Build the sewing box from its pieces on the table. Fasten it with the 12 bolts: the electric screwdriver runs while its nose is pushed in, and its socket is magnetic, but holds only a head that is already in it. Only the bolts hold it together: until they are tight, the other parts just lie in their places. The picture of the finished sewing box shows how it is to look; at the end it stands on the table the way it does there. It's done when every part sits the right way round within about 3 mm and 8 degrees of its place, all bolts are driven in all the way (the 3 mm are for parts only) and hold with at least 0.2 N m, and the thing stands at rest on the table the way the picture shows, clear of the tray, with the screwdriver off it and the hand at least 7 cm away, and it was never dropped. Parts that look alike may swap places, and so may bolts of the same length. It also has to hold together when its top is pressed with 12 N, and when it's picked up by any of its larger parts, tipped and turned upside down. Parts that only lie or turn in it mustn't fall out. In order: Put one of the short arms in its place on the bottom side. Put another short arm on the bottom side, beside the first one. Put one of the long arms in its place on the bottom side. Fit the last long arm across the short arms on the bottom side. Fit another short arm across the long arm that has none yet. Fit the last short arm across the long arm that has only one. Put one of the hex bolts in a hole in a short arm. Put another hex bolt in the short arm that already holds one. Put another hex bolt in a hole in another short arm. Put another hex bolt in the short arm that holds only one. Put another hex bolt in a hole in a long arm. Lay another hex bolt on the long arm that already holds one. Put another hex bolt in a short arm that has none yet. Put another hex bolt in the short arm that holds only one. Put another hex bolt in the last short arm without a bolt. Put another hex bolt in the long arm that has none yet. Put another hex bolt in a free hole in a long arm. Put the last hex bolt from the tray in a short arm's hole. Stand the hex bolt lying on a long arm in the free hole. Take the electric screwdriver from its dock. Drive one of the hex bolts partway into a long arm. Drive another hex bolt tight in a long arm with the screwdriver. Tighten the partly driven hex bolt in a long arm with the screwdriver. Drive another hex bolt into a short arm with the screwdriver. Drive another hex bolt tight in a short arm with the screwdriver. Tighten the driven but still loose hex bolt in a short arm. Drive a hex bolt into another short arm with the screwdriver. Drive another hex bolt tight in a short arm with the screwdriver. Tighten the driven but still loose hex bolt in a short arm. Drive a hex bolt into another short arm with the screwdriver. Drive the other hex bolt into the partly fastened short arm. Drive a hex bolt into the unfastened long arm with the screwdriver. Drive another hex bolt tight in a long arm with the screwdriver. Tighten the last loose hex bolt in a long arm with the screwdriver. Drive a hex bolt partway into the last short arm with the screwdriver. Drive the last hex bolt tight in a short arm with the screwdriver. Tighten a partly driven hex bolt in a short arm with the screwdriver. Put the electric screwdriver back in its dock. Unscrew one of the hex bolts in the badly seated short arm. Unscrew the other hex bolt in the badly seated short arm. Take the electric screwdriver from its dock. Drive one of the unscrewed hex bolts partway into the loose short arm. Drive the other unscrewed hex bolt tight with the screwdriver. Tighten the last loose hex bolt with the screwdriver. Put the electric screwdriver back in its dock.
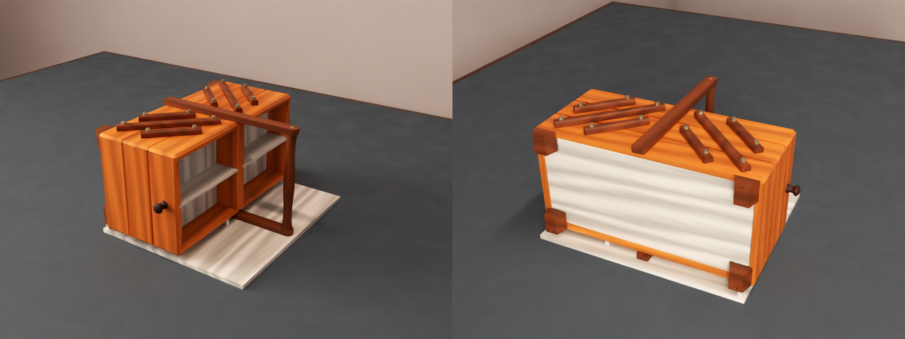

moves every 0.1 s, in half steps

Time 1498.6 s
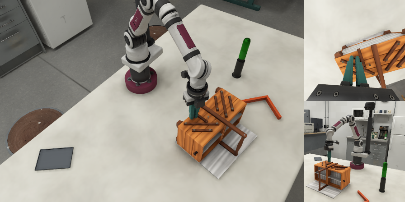C551 R530689382501600499593500538006

R498500501500416500500
R498500501500416500500
R500500500498418501500
R500500500500418503500
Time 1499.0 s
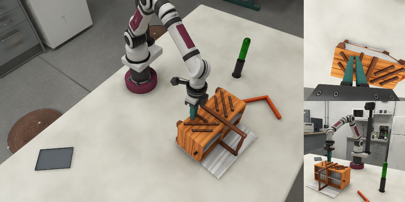C551 R530689382502600499553500585006

R500500500500416503500
R498500501500418500500
R500500500500418500500
R500498500500418500500
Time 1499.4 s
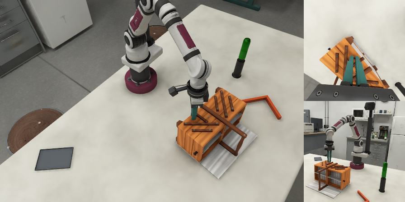C551 R530689382501600500494500600006

R500498500500416500500
R500498500499416498500
R499498498500418500500
R499498498500418500500
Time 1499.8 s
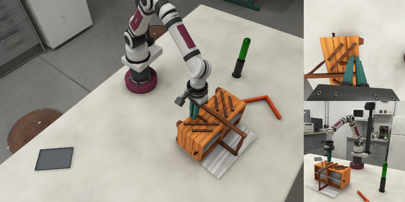C551 R530689382501600501443500582006

R499498498497418500500
R499498498497416500500
R499498498498416501500
R499500498500430500500
